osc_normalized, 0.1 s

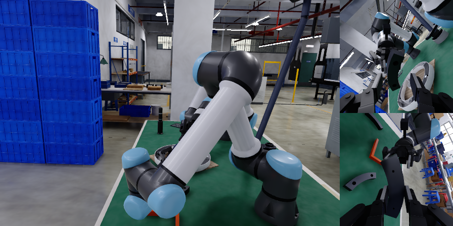R 402 257 212, 47 75 -47, 64 7 76, 28. L 429 359 186, -44 -88 18, -56 12 -82, 49. Camera 462 1150 542, 1 -97 -23, -100 -2 3

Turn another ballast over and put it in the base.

[0.067, -0.109, -0.056, -0.123, 0.083, -0.021, 0.58, -0.002, -0.008, -0.041, 0.199, -0.030, 0.045, -0.14]
